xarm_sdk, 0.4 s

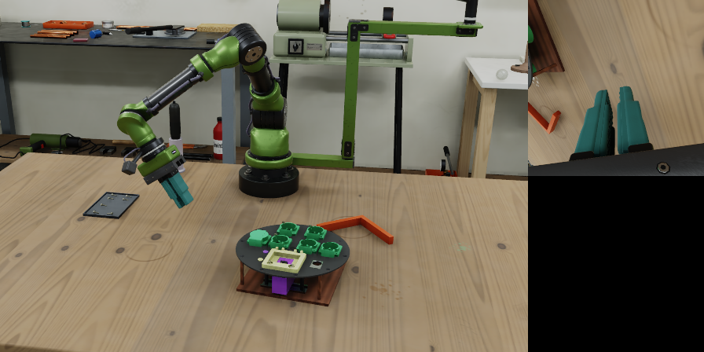R 349 -149 857, 10 55 -83, -18 -81 -55, 10. Camera 1726 242 1466, -92 -14 -36, -15 99 1
arm.set_servo_cartesian([349.5, -149.3, 856.6, -146.4, 1.3, -11.9])
arm.set_gripper_position(94)

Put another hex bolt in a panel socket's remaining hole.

arm.set_servo_cartesian([301.8, -204.9, 847.5, -158.0, 9.9, -32.6])
arm.set_gripper_position(89)
